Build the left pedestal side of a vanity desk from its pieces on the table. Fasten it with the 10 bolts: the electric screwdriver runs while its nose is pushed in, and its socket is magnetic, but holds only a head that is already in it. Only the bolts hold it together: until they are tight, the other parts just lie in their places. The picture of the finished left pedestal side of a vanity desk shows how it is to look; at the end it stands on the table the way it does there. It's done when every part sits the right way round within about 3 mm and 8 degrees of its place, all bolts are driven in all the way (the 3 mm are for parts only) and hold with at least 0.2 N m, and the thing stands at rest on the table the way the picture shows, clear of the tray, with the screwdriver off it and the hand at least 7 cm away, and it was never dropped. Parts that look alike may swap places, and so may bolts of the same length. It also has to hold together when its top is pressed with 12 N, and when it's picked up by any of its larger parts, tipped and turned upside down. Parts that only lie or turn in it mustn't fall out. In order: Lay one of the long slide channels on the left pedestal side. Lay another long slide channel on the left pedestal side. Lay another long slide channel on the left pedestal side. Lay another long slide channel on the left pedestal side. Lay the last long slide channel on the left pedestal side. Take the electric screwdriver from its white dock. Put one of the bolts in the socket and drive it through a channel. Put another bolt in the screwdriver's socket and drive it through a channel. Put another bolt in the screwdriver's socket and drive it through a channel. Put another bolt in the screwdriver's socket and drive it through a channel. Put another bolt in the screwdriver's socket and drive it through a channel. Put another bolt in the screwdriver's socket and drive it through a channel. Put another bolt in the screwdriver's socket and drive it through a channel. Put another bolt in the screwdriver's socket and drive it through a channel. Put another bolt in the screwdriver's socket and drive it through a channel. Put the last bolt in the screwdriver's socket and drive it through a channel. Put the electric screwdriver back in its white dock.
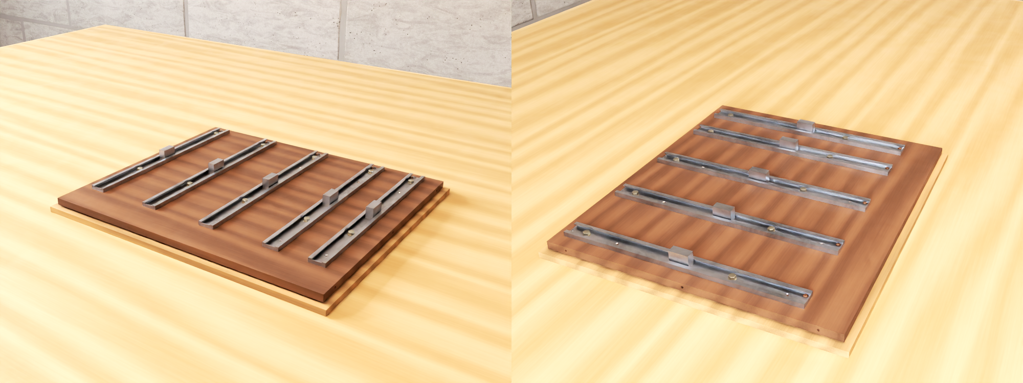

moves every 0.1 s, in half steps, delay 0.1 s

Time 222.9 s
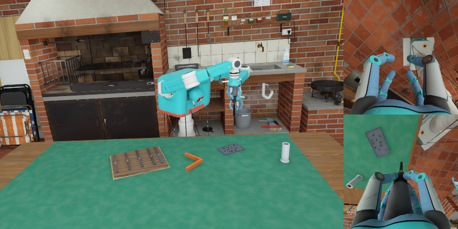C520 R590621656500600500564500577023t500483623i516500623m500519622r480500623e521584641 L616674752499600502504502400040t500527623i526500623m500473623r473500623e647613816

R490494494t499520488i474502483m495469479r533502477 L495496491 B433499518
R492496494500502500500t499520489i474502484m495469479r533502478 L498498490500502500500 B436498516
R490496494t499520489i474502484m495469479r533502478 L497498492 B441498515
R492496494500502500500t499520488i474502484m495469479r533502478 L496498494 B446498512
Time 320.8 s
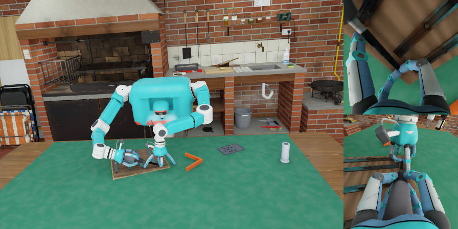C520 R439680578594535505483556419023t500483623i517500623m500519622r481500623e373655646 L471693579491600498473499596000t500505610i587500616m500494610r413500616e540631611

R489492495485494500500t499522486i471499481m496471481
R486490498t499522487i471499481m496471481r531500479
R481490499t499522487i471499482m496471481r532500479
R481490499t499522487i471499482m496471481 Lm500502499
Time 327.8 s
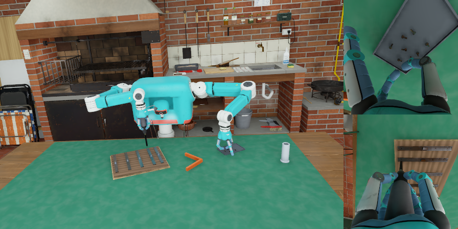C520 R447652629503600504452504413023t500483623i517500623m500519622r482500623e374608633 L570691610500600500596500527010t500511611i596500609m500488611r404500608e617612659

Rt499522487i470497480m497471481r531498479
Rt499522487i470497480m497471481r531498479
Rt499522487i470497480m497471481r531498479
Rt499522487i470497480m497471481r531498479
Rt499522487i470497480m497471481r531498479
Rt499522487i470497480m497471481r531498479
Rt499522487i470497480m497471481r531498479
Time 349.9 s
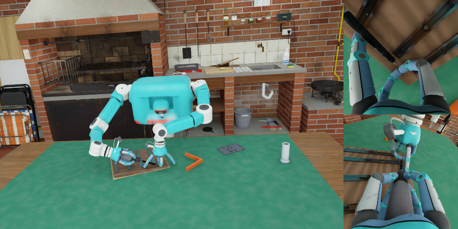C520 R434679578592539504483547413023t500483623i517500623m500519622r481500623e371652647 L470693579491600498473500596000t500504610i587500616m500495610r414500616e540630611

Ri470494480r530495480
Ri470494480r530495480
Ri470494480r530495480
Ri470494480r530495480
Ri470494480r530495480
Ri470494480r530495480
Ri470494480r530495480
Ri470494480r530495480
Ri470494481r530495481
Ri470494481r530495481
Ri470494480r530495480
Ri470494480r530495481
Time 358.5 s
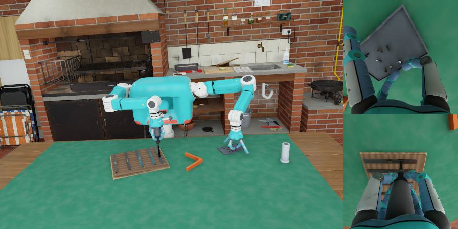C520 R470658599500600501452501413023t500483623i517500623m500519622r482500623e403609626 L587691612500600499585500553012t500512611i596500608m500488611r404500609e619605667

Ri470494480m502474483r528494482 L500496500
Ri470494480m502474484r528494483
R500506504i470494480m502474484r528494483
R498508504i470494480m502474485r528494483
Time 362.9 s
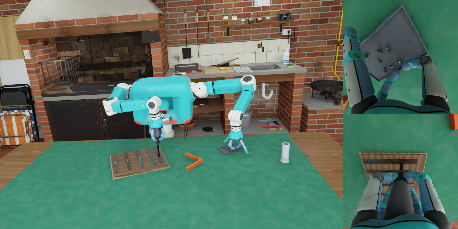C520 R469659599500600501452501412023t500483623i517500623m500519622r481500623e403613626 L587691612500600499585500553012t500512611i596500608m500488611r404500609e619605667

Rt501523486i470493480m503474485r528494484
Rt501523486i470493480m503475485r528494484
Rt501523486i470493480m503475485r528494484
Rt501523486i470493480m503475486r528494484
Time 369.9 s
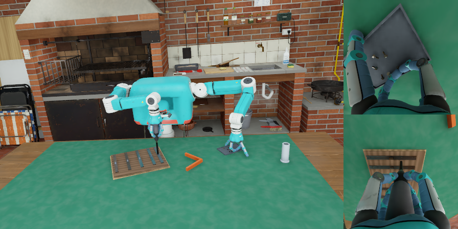C520 R468652598498600502452501412023t500483623i517500623m500519622r481500623e404610626 L588696613500600499585500553000t500506610i589500614m500494610r409500613e620608668

Rt501523486i469493479m504474485r527494484
Rt501523486i469493479m504474485r527494485
Rt501523486i469493478m504474485r527494484
Rt501523486i469493479m504474485r527494484
Rt501523486i469493479m504474485r527494484
Rt501523486i469493479m504474485r527494484
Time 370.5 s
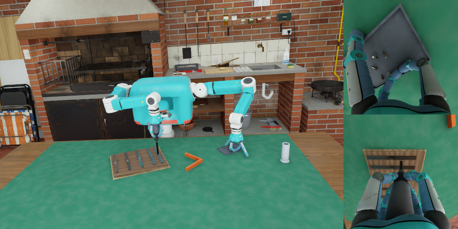C520 R468652598498600502452501412023t500483623i517500623m500519622r481500623e404610626 L588696613500600499585500553000t500506610i589500614m500494610r409500613e620608668

Rt501523486i469493479m504474485r527494484
Rt501523486i469493479m504474485r527494484
R502496501t501522486i469493479m504474485r527494484
R508504501t501522486i469493479m504474485r527494484
R514512502t501522486i469493479m504474485r527494484
R512512503t501523486i469493479m504474485r527494484
R506508502t501522486i469493479m504474485r527494484
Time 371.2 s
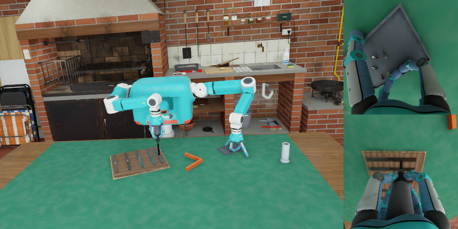C520 R470655598498600502452501412023t500483623i517500623m500519622r481500623e405610626 L588696613500600499585500553000t500506610i589500614m500494610r409500613e620608668

Rt501522486i469493479m504474485r527494484
Rt501522486i469493479m504474485r527494484
Rt501522486i469493479m504474485r527494484
Rt501522486i469493479m504474485r527494484
Rt501522486i469493479m504474485r527494484
Rt501522486i469493479m504474485r527494484
Rt501522486i469493479m505474485r527494484
R500498500t501522486i469493479m505474485r527494484
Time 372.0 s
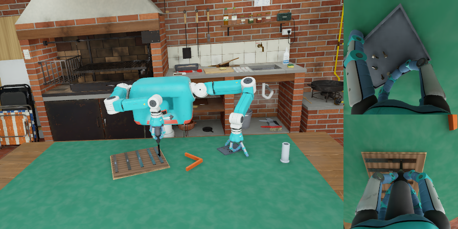C520 R470656598498600502452501412023t500483623i517500623m500519622r481500623e405611626 L588696613500600499585500553000t500506610i589500614m500494610r409500613e620608668

R502504501t501522486i469493479m505474485r527494484
R502510501t501522486i469493479m505474485r527494484
R501514503t501522486i469493479m505474485r527494484
R501514503t501522486i469493479m505474485r527494484
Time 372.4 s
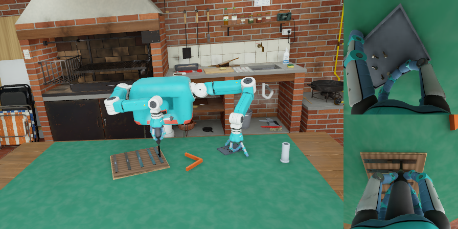C520 R470658598498600502452501413023t500483623i517500623m500519622r481500623e406612626 L588696613500600499585500553000t500506610i589500614m500494610r409500613e620608668

R499514502t501522487i469493479m505474485r527494484 L500500500
R499508502t501522487i469493479m505474485r527494485 Li497500502
R501500503t501522487i469494479m505474485r527494485
R501504503t501522487i469494479m505474485r527494485
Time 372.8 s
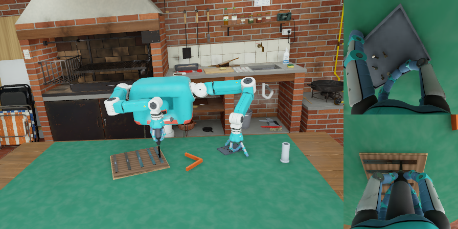C520 R470659599498600502452501412023t500483623i517500623m500519622r481500623e405613626 L588696613500600499585500553000t500506610i589500614m500494610r409500613e620608668

R499506502t501522487i469494479m505474485r527494485
Rt501522487i469494479m505474485r527494485
Rt501522487i469494479m505474485r527494485
R499506502t501522487i469494479m505474485r527494485
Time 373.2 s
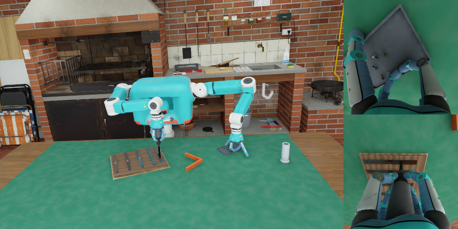C520 R470659599498600502452501412023t500483623i517500623m500519622r481500623e405614626 L588696613500600499585500553000t500506610i589500614m500494610r409500613e620608668

Rt501522487i469494479m505474485r527494485
Rt501522487i469494479m505474485r527494485
Rt501522487i469494479m505474485r527494485
Rt501522487i469494479m505474485r527494485
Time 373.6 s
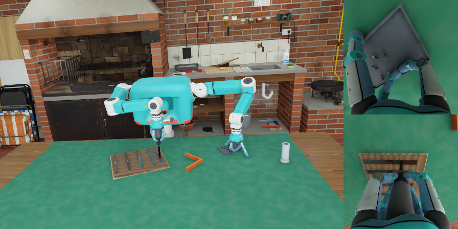C520 R470660599498600502452501412023t500483623i517500623m500519622r481500623e405614626 L588696613500600499585500553000t500506610i589500614m500494610r409500613e620608668

Rt501522487i469494479m505474485r527494485e507538503
R500506500t501522487i469494479m505474485r527494485
Rt501522487i469494479m505474485r527494485
R499506502t501522487i469494479m505474485r527494485
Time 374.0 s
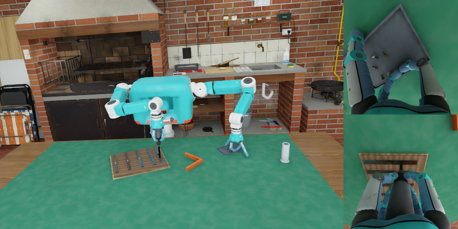C520 R470660599498600502452501412023t500483623i517500623m500519622r481500623e406618626 L588696613500600499585500553000t500506610i589500614m500494610r409500613e620608668

R499508502t501522487i469494479m505474485r527494485
Rt501522487i469494479m505474485r527494485
Rt501522487i469494479m505474485r527494485
Rt501522487i469494479m505474485r527494485
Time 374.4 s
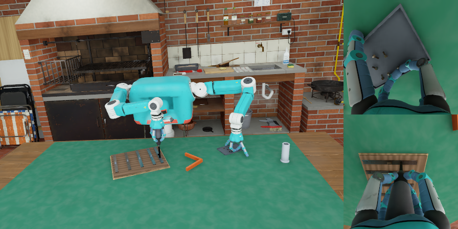C520 R471660599498600502452501412023t500483623i517500623m500519622r481500623e406618626 L588696613500600499585500553000t500506610i589500614m500494610r409500613e620608668

R500508500t501522487i469494479m505474485r527494485
Rt501522487i469494479m505474485r527494485
R499508502t501522487i469494479m505474485r527494485
Rt501522487i469494479m505474485r527494485
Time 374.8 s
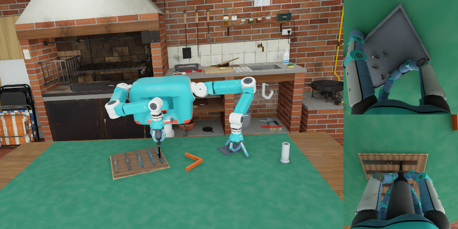C520 R471660599498600502452501412023t500483623i517500623m500519622r481500623e406618626 L588696613500600499585500553000t500506610i589500614m500494610r409500613e620608668

Rt501522487i469494479m505474485r527494485
Rt501522487i469494479m505474485r527494485
R498508499t501522487i469494479m505474485r527494485
Rt501522487i469494479m505474485r527494485
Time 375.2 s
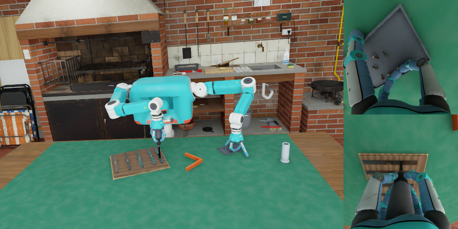C520 R471660599498600502452501412023t500483623i517500623m500519622r481500623e406619626 L588696613500600499585500553000t500506610i589500614m500494610r409500613e620608668

R499510502t501522487i469494479m505474485r526494485
R499508502t501522487i469494479m505474485r526494485
Rt501522487i469494479m505474485r526494485
Rt501522487i469494479m505474485r527494485
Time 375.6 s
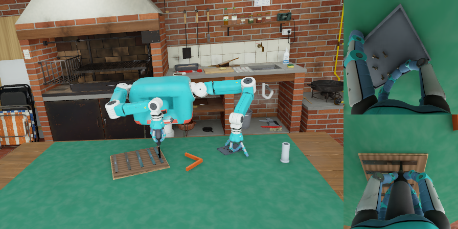C520 R471661599498600502452501412023t500483623i517500623m500519622r481500623e406619626 L588696613500600499585500553000t500506610i589500614m500494610r409500613e620608668

R500510500t501522487i469494479m505474485r527494485
Rt501522487i469494479m505474485r527494485
Rt501522487i469494479m505474485r526494485
Rt501522487i469494479m505474485r526494485
Rt501522487i469494479m505474485r526494485
Rt501522487i469494479m505474485r526494485
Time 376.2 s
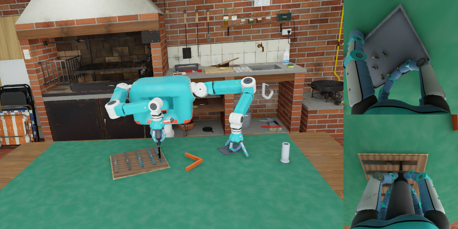C520 R471661599498600502452501412023t500483623i517500623m500519622r481500623e406619626 L588696613500600499585500553000t500506610i589500614m500494610r409500613e620608668

Rt501522487i469494479m505474485r526494485
Rt501522487i469494479m505474485r526494485
Rt501522487i469494479m505474485r526494485
Rt501522487i469494479m505474485r526494485
Rt501522487i469494479m505474485r526494485
Rt501522487i469494479m505474485r526494485
R497508501t501522487i469494479m505474485r526494485
Rt501522487i469494479m505474485r526494485
Rt501522487i469494479m505474485r526494485
Rt501522487i469494479m505474485r526494485
Rt501522487i469494479m505474485r526494485
Rt501522487i469494479m505474485r526494485
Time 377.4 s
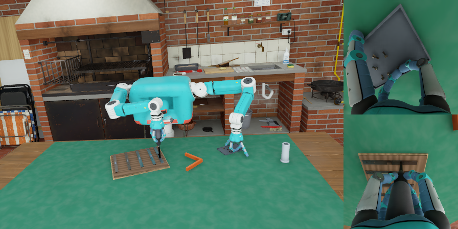C520 R470661599498600502452501412023t500483623i517500623m500519622r481500623e406619626 L588696613500600499585500553000t500506610i589500614m500494610r409500613e620608668

Rt501522487i469494479m505474485r526494485
Rt501522487i469494479m505474485r526494485
Rt501522487i469494479m505474485r526494485
Rt501522487i469494479m505474485r526494485
Rt501522487i469494479m505474485r526494485 Lm500502499
Rt501522487i469494479m505474485r526494485
Rt501522487i469494479m505474485r526494485
Rt501522487i469494479m505474485r526494485
Rt501522487i469494478m505474484r526494485 Lt500499500
Rt501522487i469494478m505474484r526494485
Rt501522487i469494479m505474485r526494485
Rt501522487i469494479m505474485r526494485
Rt501522487i469494479m505474485r526494485
R500510500t501522487i469494479m505474485r526494485
Rt501522487i469494479m505474485r526494485
Rt501522487i469494479m505474485r526494485
Rt501522487i469494479m505474485r526494485
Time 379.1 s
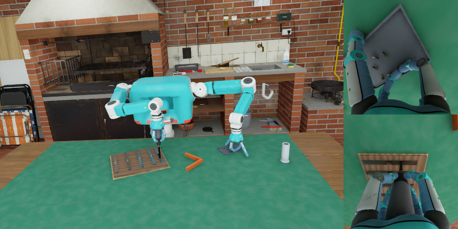C520 R471661599498600502452501412023t500483623i517500623m500519622r481500623e406619626 L588696613500600499585500553000t500506610i589500614m500494610r409500613e620608668

Rt501522487i469494479m505474485r526494485
Rt501522487i469494479m505474485r526494485
Rt501522487i469494479m505474485r526494485
Rt501522487i469494479m505474485r526494485
Rt501522487i469494479m505474485r526494485
R499504502t501522487i469494479m505474485r526494485 L498492499
R500498500t501522487i469494479m505474485r526494485 L496480498
R500482500t501522487i469494479m505474485r526494485e501482498 L491460496
R497468501t501522487i469494479m505474485r526494485e497464497 L482442497t500498499
R488458497500500494500t501522486i469494478m506474484r526494484 L472434495500510500500
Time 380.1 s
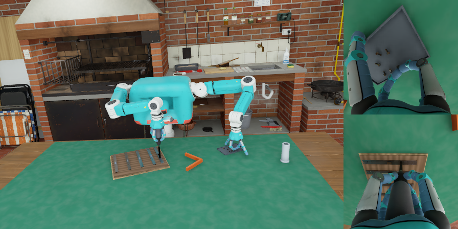C520 R471659599498600503452501412023t500483623i517500623m500519622r481500623e406617626 L587692612500600499585500553000t500506611i587500615m500494611r409500613e619606668

R474456494500500485500t501522487i469494479m506474485r526494485 L461438490500522500500
R452474486500500470500t501522487i469494479m506474485r526494485 L448454485500546500500m500503498
R429498477501500455500t501522487i469494479m506474485r526494485 L438472483499570502500
R411518469502500442500t501522487i469494479m506474485r526494485 L432486480499586502500
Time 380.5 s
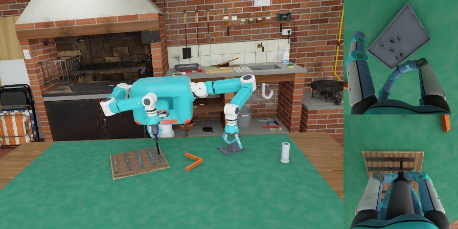C520 R465653597510600502452507412023t500483623i517500623m500519622r481500623e396615627 L578680610500600499593500536000t500505611i587500616m500494611r409500613e619604666

R404526466502500438500t501522486i469494478m506474484r526494484 L430496482497594501500
R400528465503500436500t501522486i469494478m506474484r526494484 L427500483497598501500
R400528465503500436500t501522486i469494478m506474484r526494484 L427498483497600501500
R399530462501502435500t501522487i469494479m506474485r526494485 L427496483497600501500
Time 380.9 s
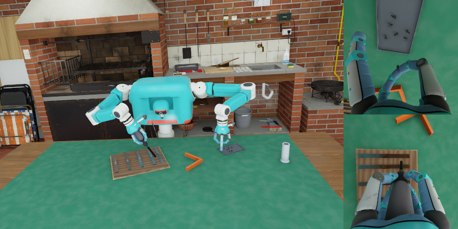C520 R446658590552585504460529413023t500483623i517500623m500519622r481500623e370632638 L563679606498600499595502469000t500505611i587500616m500494611r409500613e615615656

R403532462500502437500t501522487i469494478m506474484r526494484 L427496483497598501500e465530444
R421534465500500444500t501522487i469494478m506474484r526494484 L430496482496600500500
R448538474500500454500t501522487i469494478m506474484r526494485 L430496480496600500500
R487542484500500470500t501522487i469494478m506474484r526494484 L432500482496600500500
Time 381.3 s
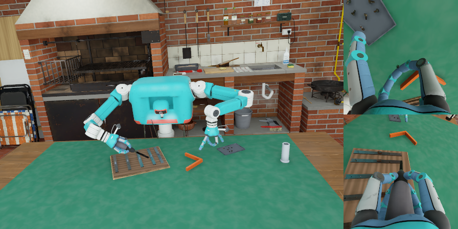C520 R427665581585553504477544414023t500483623i517500623m500519622r481500623e363646649 L547678601496600499548501412000t500505611i587500616m500494611r409500613e608622644

R519542491498500484500t501522487i469494478m506474484r526494484 L429500483495600502500
R538538496499500493500t501522487i469494479m506474484r526494485 L429500483495598502500
R543534496t501522487i469494479m506474484r526494485 L430498482496598500500
R536524498t501522487i469494478m506474484r526494484 L429498479494600500500
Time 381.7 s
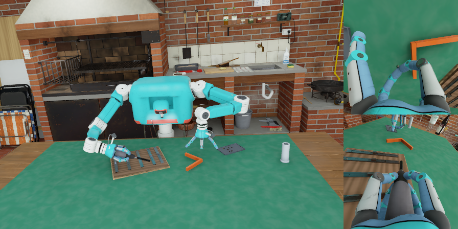C520 R428674578592538503484547413023t500483623i517500623m500519622r481500623e370653649 L532679597495600499475498403000t500505611i587500616m500494611r409500613e597627633

R524512499t501522487i469494478m506474484r526494484 L429500479493600501500
R513502501499500502500t501522487i469494478m506474484r526494484 L429498479493600501500
Rt501522487i469494479m506474484r526494485 L429496479493600501500
Rt501522487i469494479m506474484r526494485 L431496478494600500500
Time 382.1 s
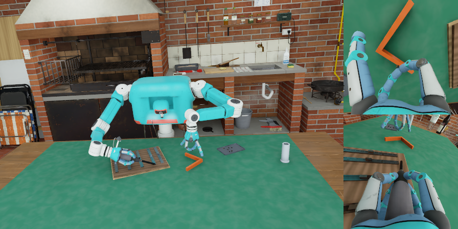C520 R434678578592538504484547413023t500483623i517500623m500519622r481500623e373654648 L516679592494600499416494446000t500505611i587500616m500494611r409500613e585629623

R499496502t501522487i469494478m506474484r526494484 L435496479492600499500
Rt501522487i469494478m506474484r526494484 L437496480491598501500
Rt501522487i469494478m506474484r526494484 L434498481491600501500
Rt501522487i469494479m506474484r526494485 L432500480491600501500
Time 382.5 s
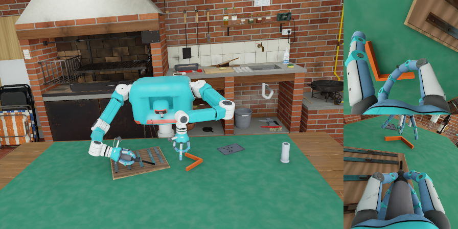C520 R434678578592539504484547413023t500483623i517500623m500519622r481500623e373654647 L501679587493600499402494518000t500505611i587500616m500494611r409500613e572628616

Rt501522487i469494479m506473484r526494485 L430500480491600501500
Rt501522487i469494478m506473484r526495484 L430500480491596501500
Rt501522487i469494478m506473484r526495484 L434500481492588499500
Rt501522487i469494478m506473484r526495484 L439508485494568500500
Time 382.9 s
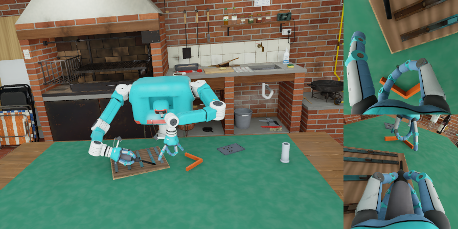C520 R434678577592539504484547413023t500483623i517500623m500519622r481500623e373654647 L486680582492600498440496580000t500505611i587500616m500494611r409500613e557626612

Rt501522487i469494478m506473484r526495484 L446520488496546500500
Rt501522487i469494478m506473484r526495484 L458532491496524500500
Rt501522488i469494479m506473484r526495485 L466538494
Rt501522488i469494479m506473484r526495485 L473532497
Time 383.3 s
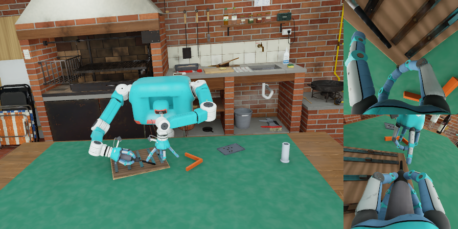C520 R434678577592539504484547413023t500483623i517500623m500519622r481500623e373654647 L474685579492600498473500596000t500505611i587500616m500494611r409500613e545627611

Rt501522487i469494479m506473484r526495485 L483520499
Rt501522486i469494478m506473484r526495484 L494514500
Rt501522486i469494478m506473484r527495484 L497514501
Rt501522486i469494478m506473484r527495484 L500512500
